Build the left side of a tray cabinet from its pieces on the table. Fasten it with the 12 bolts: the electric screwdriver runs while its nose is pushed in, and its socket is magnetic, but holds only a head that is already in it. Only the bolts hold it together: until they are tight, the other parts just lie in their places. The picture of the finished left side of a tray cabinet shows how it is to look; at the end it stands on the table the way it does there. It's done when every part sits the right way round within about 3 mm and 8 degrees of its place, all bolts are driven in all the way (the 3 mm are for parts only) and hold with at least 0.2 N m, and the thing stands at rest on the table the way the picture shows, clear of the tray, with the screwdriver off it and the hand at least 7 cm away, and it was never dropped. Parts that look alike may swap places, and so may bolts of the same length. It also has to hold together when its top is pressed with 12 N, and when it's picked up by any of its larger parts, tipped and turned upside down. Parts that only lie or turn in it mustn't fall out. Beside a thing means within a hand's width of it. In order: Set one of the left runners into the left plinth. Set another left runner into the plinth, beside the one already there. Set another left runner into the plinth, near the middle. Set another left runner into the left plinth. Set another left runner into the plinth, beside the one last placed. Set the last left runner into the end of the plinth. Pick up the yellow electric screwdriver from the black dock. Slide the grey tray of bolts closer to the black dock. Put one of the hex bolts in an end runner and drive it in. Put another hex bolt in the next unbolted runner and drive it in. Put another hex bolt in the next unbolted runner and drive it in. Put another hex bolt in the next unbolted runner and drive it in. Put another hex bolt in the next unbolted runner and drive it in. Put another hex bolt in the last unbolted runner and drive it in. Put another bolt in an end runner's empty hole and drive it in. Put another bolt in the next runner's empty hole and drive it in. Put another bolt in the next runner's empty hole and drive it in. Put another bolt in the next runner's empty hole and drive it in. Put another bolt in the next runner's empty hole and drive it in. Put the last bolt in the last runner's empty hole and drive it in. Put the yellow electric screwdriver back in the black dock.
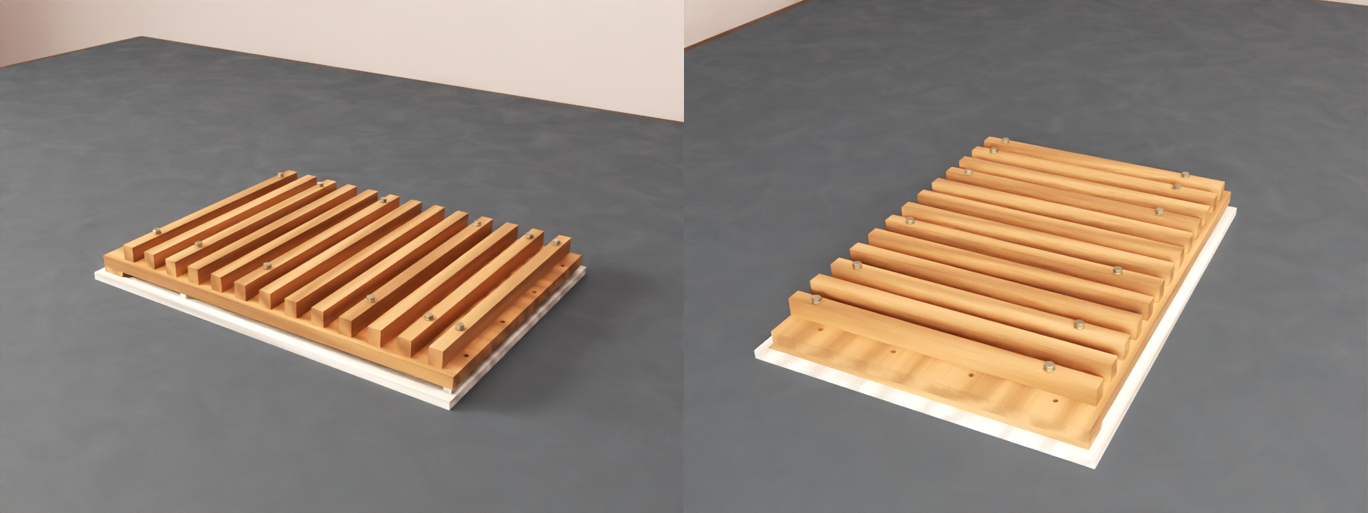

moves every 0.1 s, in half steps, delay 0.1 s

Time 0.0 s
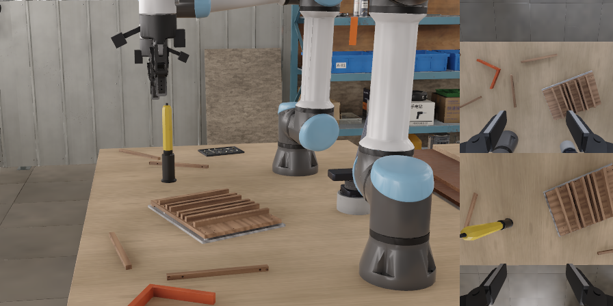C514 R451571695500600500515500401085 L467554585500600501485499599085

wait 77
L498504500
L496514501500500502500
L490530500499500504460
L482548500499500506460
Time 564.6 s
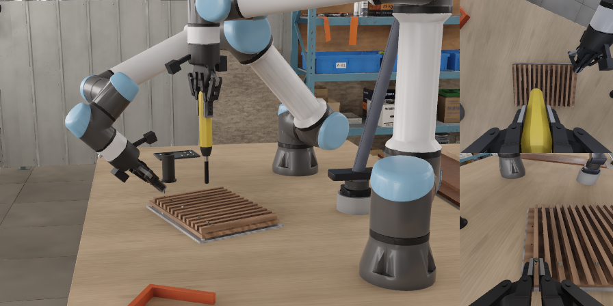C514 R456627662562570536550500413006 L488571631500600500450500587028

hold
hold
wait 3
R500500500500500502500
R502500500501500504500
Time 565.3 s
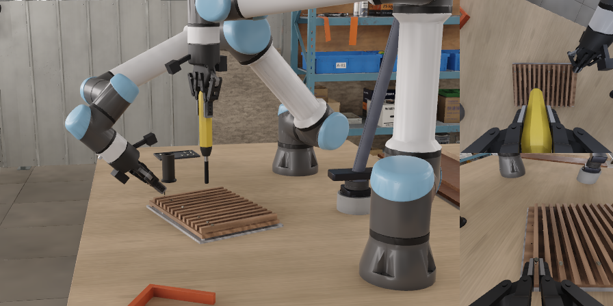C514 R456627662562570536550500413006 L488571631500600500450500587028

hold
R500500500498500502500
hold
R500500500
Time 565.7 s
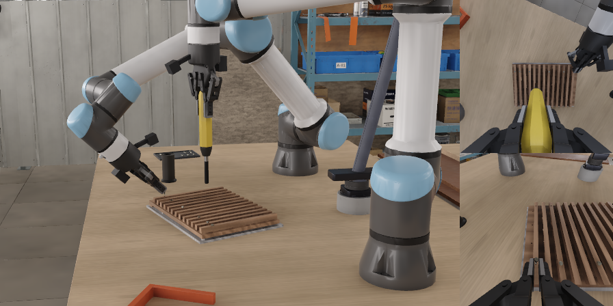C514 R456627662561571536550501413006 L488571631500600500450500587028

hold
hold
R502500500500500502500
hold
R502500500500500502500
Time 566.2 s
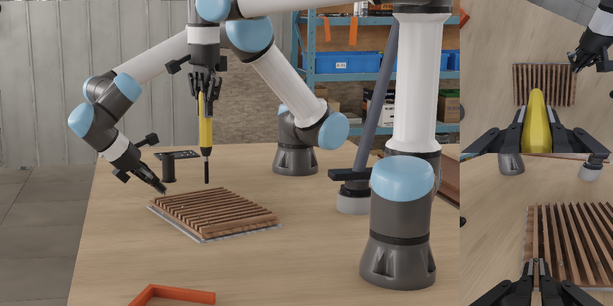C514 R457628662560572536550501413006 L488571631500600500450500587028

R500500500
hold
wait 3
R498500500500500498500
hold
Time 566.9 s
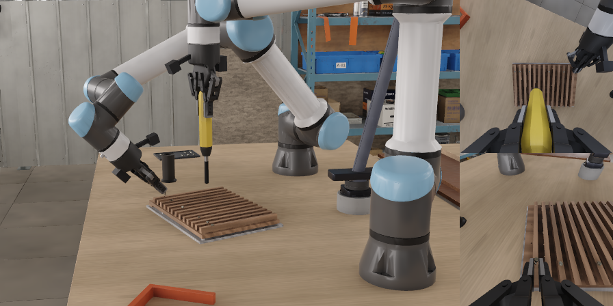C514 R457628662560572536550502413006 L488571631500600500450500587028

hold
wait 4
R500502500
hold
R500504500
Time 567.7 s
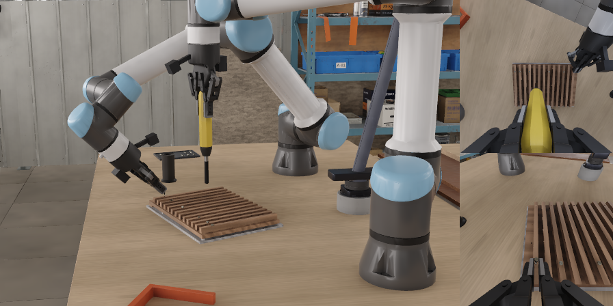C514 R456628662560571536550501413006 L488571631500600500450500587028

hold
R500504500
hold
R500502500
